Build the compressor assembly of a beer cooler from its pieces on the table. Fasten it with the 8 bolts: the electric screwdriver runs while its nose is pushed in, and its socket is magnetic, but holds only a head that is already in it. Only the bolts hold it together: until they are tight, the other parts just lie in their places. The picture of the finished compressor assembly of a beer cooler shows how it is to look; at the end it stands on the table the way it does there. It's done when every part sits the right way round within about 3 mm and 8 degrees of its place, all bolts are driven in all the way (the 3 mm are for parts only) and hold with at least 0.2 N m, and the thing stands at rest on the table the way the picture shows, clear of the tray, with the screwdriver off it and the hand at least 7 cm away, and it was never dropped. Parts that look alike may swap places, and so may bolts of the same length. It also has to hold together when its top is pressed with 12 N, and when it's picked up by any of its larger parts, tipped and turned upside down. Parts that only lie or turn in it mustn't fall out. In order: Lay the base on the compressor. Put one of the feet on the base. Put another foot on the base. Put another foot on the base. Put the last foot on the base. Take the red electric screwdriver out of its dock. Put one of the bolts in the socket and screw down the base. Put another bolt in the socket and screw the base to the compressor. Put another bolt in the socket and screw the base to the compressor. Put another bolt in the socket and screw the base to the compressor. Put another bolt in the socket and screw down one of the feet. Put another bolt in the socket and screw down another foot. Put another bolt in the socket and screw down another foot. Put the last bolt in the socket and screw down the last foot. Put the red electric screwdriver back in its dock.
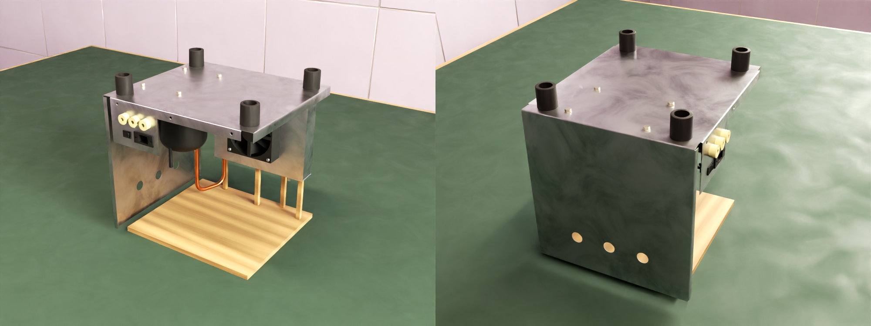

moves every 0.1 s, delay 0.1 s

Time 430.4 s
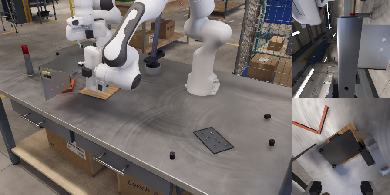C529 R425597574500600500586500550060e439496681 L425603522411492545493600503003e535514540

hold
hold
L500499500501500501500
hold
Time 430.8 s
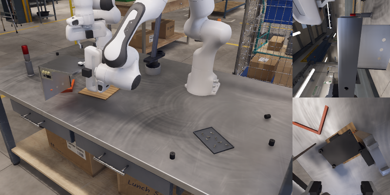C529 R425597574500600500586500550060e439496681 L425603522411492545492600502003e535514539

hold
hold
hold
hold
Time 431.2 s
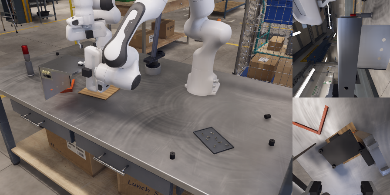C529 R425597574500600500586500550060e439496681 L425602522411492545492600503003e535514539

hold
hold
hold
hold
hold
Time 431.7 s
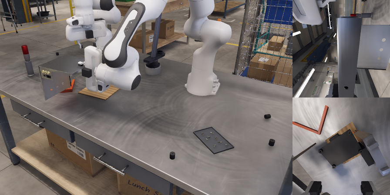C529 R425597574500600500586500550060e439496681 L425603522411492545492600503003e535514539

hold
hold
hold
hold
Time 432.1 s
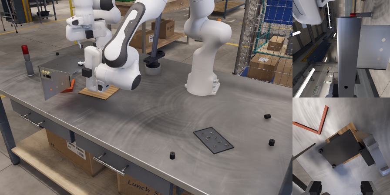C529 R425597574500600500586500550060e439496681 L425602522411491545492600503003e535514539

hold
hold
hold
hold
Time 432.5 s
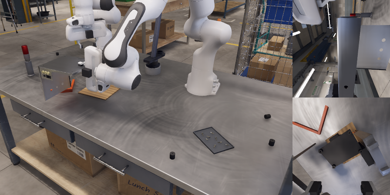C529 R425597574500600500586500550060e439496681 L425602522411492545492600503003e535514539

hold
hold
hold
hold
hold
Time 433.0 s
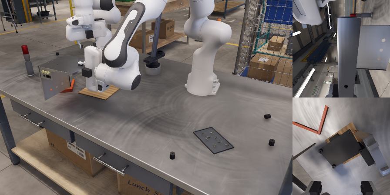C529 R425597574500600500586500550060e439496681 L425602522411492545492600503003e535514539

hold
hold
hold
hold
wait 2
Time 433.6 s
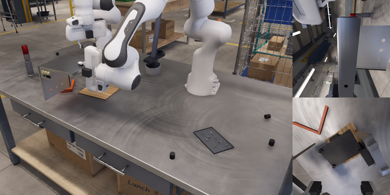C529 R425597574500600500586500550060e439496681 L425603522411492545492600503003e535514539

hold
hold
hold
hold
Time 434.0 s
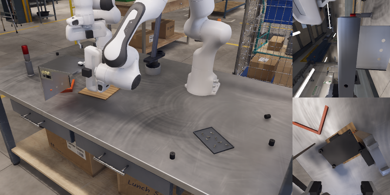C529 R425597574500600500586500550060e439496681 L425603522411492545492600503003e535514539

hold
L500499500
hold
hold
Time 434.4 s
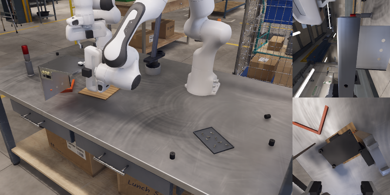C529 R425597574500600500586500550060e439496681 L425602522411491545492600503003e535514539

hold
L500499500500499502500
hold
hold
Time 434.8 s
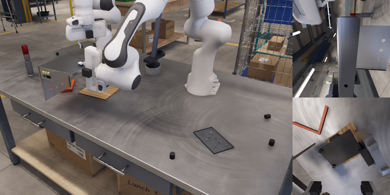C529 R425597574500600500586500550060e439496681 L425603522411492544492600503003e535514539

hold
hold
hold
hold
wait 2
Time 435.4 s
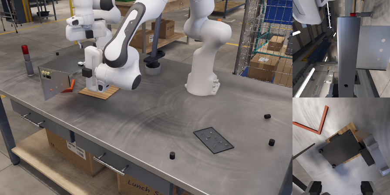C529 R425597574500600500586500550060e439496681 L425603522411492544492600503003e535514539

L500499500501501501500
hold
hold
hold
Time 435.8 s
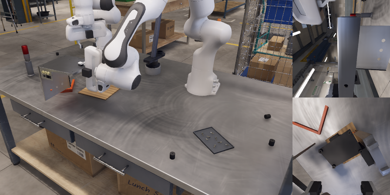C529 R425597574500600500586500550060e439496681 L425603522411492545492600503003e535514539

hold
hold
hold
hold
hold
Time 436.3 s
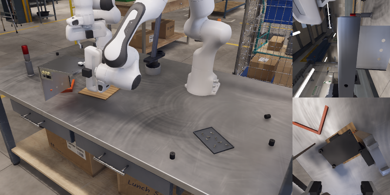C529 R425597574500600500586500550060e439496681 L425603522411492545493600503003e535514539

hold
hold
hold
hold
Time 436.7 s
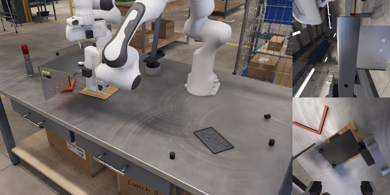C529 R425597574500600500586500550060e439496681 L425603522411491545492600503003e535514539

hold
hold
hold
hold
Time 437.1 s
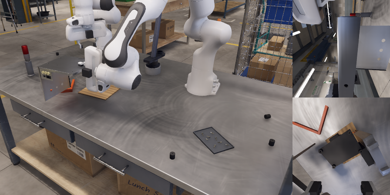C529 R425597574500600500586500550060e439496681 L425603522411492545492600503003e535514539

hold
hold
hold
hold
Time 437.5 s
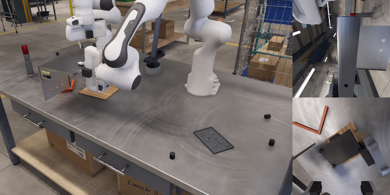C529 R425597574500600500586500550060e439496681 L425603522411492545492600503003e535514539

hold
hold
hold
hold
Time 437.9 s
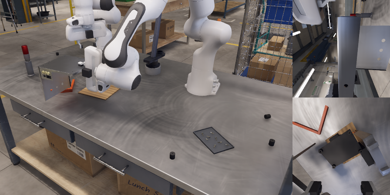C529 R425597574500600500586500550060e439496681 L425603522411492545493600503003e535514539

hold
hold
hold
hold
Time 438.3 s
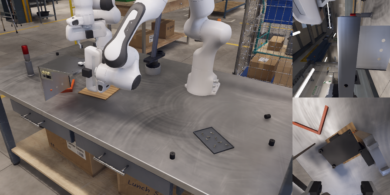C529 R425597574500600500586500550060e439496681 L425603522411492545492600503003e535514539

hold
L500499501
L503500509
L509501519
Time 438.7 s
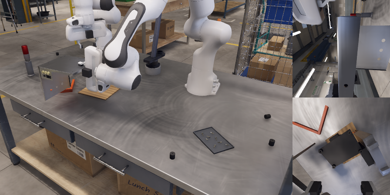C529 R425598574500600500586500550060e439496681 L425603522411491545492600503003e535514539

L513502529
L516502535501499502500
L517503538
L517502537
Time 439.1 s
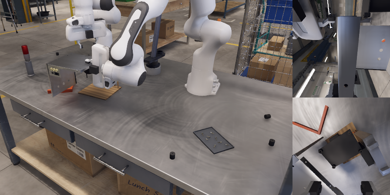C529 R425598574500600500586500550060e439496681 L431604535410491543492600504003e538511544

L516502537
L515503538
L515503536501500501500
L515503532
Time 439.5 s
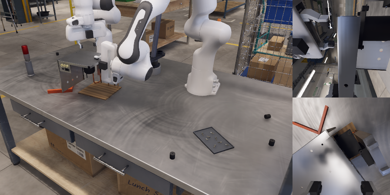C529 R425598574500600500586500550060e439496681 L439605551410491543492600504003e541507550

L514504526
L512505522
L511505518
L511504515
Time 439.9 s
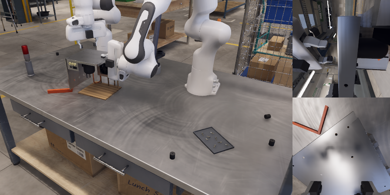C529 R425597574500600500586500550060e439496681 L444607562410491543492600504003e543505554

L507503509
L503501504500500502500
L500499501
hold
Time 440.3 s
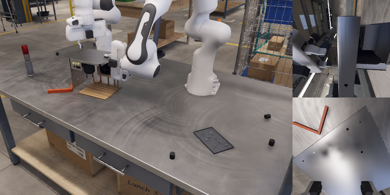C529 R425597574500600500586500550060e439496681 L447609565410491543492600504003e543504554

hold
hold
hold
hold
hold
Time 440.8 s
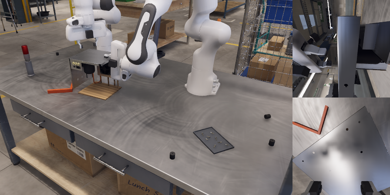C529 R425597574500600500586500550060e439496681 L447609565410491543492600504003e543504554

hold
hold
hold
hold
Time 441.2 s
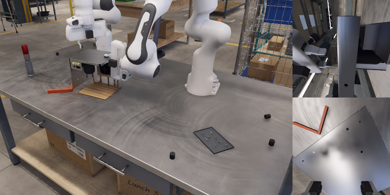C529 R425597574500600500586500550060e439496681 L447609565410491543491600504003e543504554

hold
hold
hold
hold
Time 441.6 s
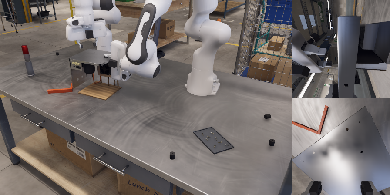C529 R425597574500600500586500550060e439496681 L447609565410491543491600504003e543504554

hold
hold
hold
hold
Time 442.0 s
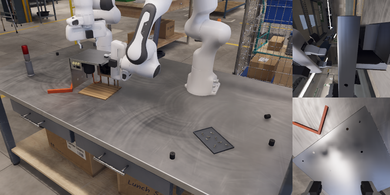C529 R425597574500600500586500550060e439496681 L447609565410491543491600504003e543504555

hold
hold
hold
hold
hold
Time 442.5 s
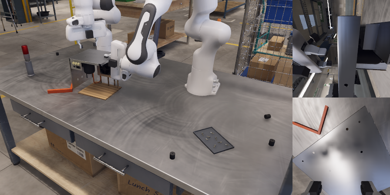C529 R425597574500600500586500550060e439496681 L447609565410491543492600504003e543504554

L502501499
L505503498500501501500
L507505497501501500500
L504505497501500501500
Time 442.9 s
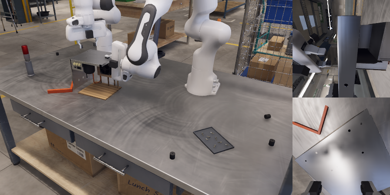C529 R425597574500600500586500550060e439496681 L448610565411491544492600504003e543505554

L502505499
L500505499
L500504499
hold
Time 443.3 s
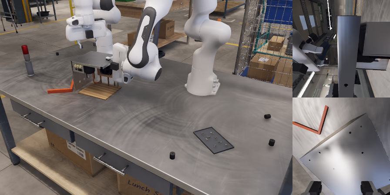C529 R425597574500600500586500550060e439496681 L449612564411491544492600504003e541506552

hold
hold
hold
hold
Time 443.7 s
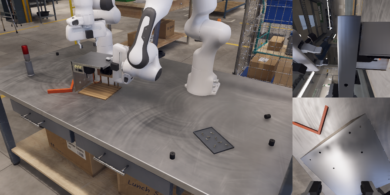C529 R425597574500600500586500550060e439496681 L449613564411491544492600504003e541506552

hold
hold
hold
hold
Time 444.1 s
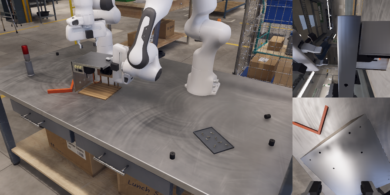C529 R425597574500600500586500550060e439496681 L449612564411491544492600504003e541506552

hold
hold
hold
L499500500
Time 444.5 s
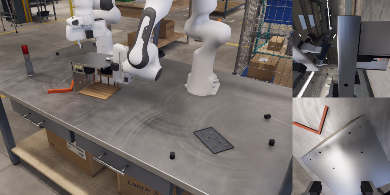C529 R425597574500600500586500550060e439496681 L449613564411491544492600504003e541506552

L499501499500501501500
L500501499500501501500
L500500500
hold
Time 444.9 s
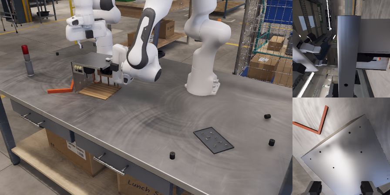C529 R425597574500600500586500550060e439496681 L449613564411491545492600504003e540506551

L500500500
hold
L500500500
hold
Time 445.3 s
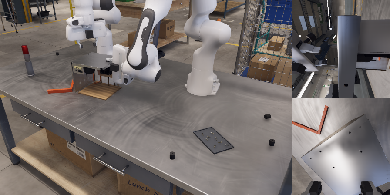C529 R425597574500600500586500550060e439496681 L449613564411491545492600504003e540507551

hold
hold
L500499500
hold
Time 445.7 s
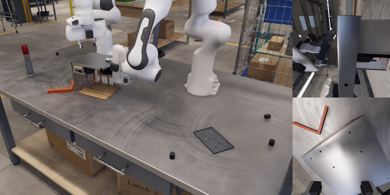C529 R425597574500600500586500550060e439496681 L449613564411491545492600504003e540507551

hold
hold
hold
hold
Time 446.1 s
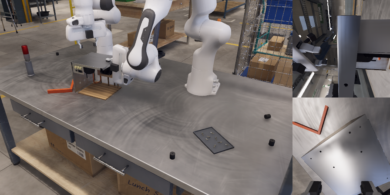C529 R425597574500600500586500550060e439496681 L449613564411491545492600504003e540507551

hold
L500497500
hold
hold
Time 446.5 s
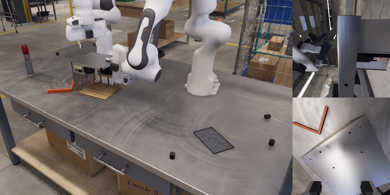C529 R425597574500600500586500550060e439496681 L449613564411491545492600504003e540507551

L499500500
hold
L500501499
hold
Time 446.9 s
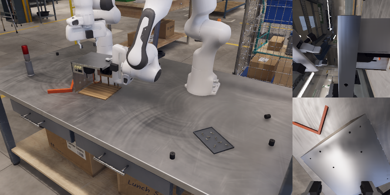C529 R425597574500600500586500550060e439496681 L449613563411491545492600504003e540507551

hold
L500500501
hold
hold
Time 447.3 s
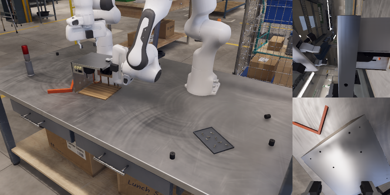C529 R425597574500600500586500550060e439496681 L449614564411491545492600504003e540507551

hold
hold
hold
hold
L500499500
